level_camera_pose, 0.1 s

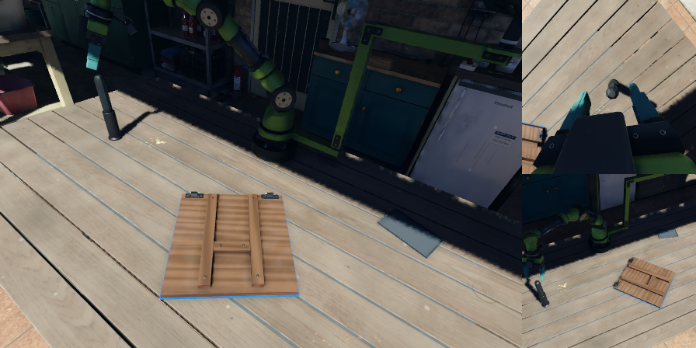R -493 317 905, -33 93 -15, -40 1 92, 70. Camera 593, 5 62 78, 100 -8 0
R377579476467593485460501592070

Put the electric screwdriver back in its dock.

R377579476466593485460500592070
